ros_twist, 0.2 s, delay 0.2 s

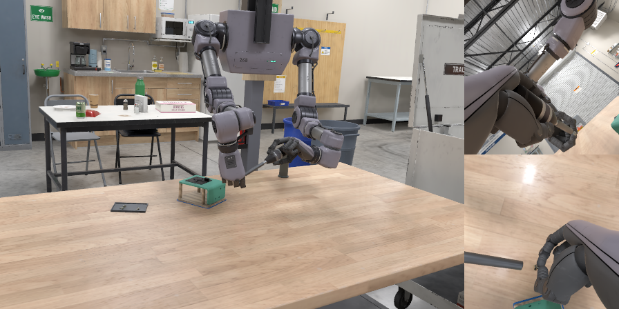R 544 -186 116, -70 22 -68, 71 10 -69, 0, tips 15 40 108, 21 52 109, 5 44 67, -12 41 60, -27 39 54. L 509 -51 188, 24 -87 -42, 6 45 -89, 25, tips 15 -28 124, 22 -68 125, 5 -68 125, -12 -43 56, -28 -40 51. Base. Camera 1993 -580 560, -94 24 -23, 23 97 6

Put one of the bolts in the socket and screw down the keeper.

right_twist: {linear: {x: -0.013, y: 0.028, z: 0.013}, angular: {x: 0.03, y: 0.03, z: 0.00}}
right_gripper: {position: 0.000}
right_thumb: {thumb_x: 0.000, thumb_y: 0.000, thumb_z: 0.000}
right_index: {index_x: 0.000, index_y: 0.000, index_z: 0.000}
right_middle: {middle_x: 0.000, middle_y: 0.000, middle_z: 0.000}
right_ring: {ring_x: 0.000, ring_y: 0.000, ring_z: 0.000}
right_little: {little_x: 0.000, little_y: 0.000, little_z: 0.000}
left_twist: {linear: {x: 0.000, y: 0.000, z: 0.000}, angular: {x: 0.00, y: 0.00, z: 0.00}}
left_gripper: {position: 0.011}
left_thumb: {thumb_x: 0.000, thumb_y: 0.000, thumb_z: 0.000}
left_index: {index_x: 0.000, index_y: 0.000, index_z: 0.000}
left_middle: {middle_x: 0.000, middle_y: 0.000, middle_z: 0.000}
left_ring: {ring_x: 0.000, ring_y: 0.000, ring_z: 0.000}
left_little: {little_x: 0.000, little_y: 0.000, little_z: 0.000}
cmd_vel: {linear: {x: 0.000, y: 0.000}, angular: {z: 0.00}}
